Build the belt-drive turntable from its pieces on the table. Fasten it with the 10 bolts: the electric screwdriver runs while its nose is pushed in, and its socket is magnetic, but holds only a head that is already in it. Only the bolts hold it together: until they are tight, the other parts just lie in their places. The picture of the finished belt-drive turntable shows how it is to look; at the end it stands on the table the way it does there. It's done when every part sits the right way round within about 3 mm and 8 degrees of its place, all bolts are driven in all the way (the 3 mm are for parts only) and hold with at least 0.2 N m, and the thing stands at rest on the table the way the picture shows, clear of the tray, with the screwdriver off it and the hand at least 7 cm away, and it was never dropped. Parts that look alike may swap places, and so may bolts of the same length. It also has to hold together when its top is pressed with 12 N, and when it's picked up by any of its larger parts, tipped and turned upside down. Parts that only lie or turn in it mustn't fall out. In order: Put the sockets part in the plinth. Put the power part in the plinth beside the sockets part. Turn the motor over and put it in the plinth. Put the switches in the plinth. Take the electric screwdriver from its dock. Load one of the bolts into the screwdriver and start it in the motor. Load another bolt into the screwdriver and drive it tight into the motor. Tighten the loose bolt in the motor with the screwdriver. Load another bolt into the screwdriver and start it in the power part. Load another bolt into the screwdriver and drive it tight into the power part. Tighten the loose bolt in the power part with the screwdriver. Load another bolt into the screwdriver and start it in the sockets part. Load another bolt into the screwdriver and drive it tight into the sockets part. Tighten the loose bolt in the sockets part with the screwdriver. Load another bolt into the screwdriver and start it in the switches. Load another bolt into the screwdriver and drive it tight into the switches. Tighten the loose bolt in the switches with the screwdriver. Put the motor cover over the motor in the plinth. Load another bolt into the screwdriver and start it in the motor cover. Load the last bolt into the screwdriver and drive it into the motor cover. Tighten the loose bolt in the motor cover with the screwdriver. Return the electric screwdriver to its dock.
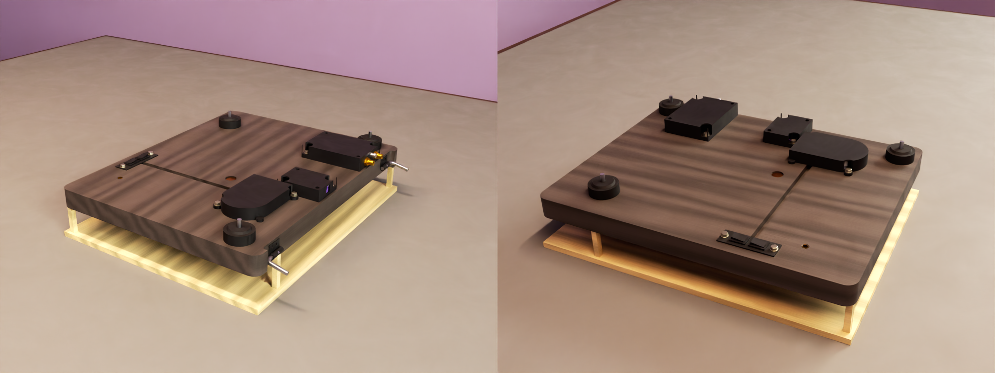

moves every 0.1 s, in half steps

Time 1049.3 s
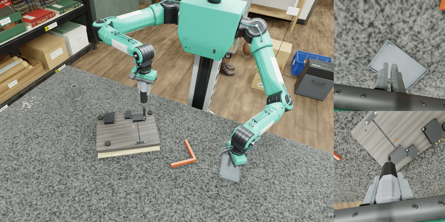C544 R484686474500600500405500532032e427643546 L589734403500600500482500598007e653688470

hold
hold
hold
hold
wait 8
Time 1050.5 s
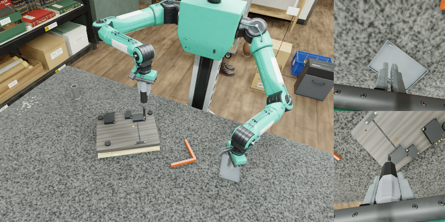C544 R484686474500600500405500532032e427643546 L589734403500600500482500598007e653688470

hold
hold
hold
hold
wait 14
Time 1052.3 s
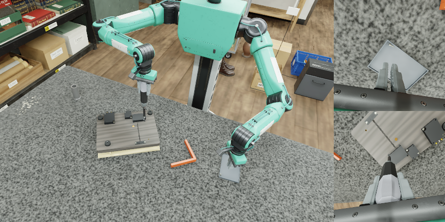C544 R484686474500600500405500532032e427643546 L589734403500600500482500598007e653688470

hold
hold
hold
hold
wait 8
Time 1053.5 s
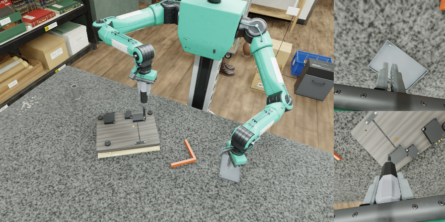C544 R484686474500600500405500532032e427643546 L589734403500600500482500598007e653688470

L500498502500506500500e499492494
L500498502500518500500
L500498502500534502500
L498500502500550502500
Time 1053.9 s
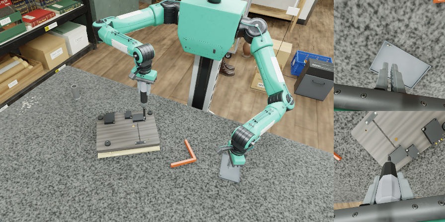C544 R484686474500600500405500532032e427643546 L589734403499600501500499600007e654687469

L498500502500562502500
L497500503498570502500
L496498501499574504500
L496500501499576504500
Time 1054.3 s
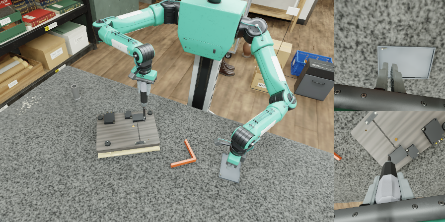C544 R484686474500600500405500532032e427643546 L588735403497600501549500587007e655685468

L496500501498576502500e500482490
L497500503498574502500
L498498500499574504506
L498498500499574504500
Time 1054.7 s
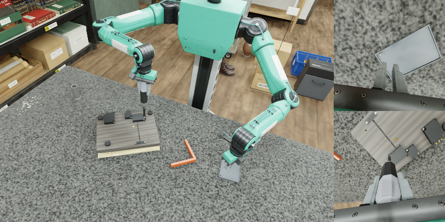C544 R484686474500600500405500532032e427642546 L587735403496600502587502549013e656681467

L496500501497576505497
L495500503497576505500
L497500503495574503500
L496500501495574503500
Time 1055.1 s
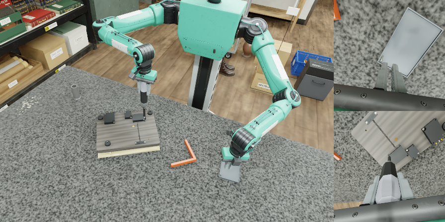C544 R484686474500600500405500532032e427643546 L587736403494600502600505504008e657680466

L496498501495574505500
L496498501497574505500e498486490
L498500500495574503500
L498498500495576503500
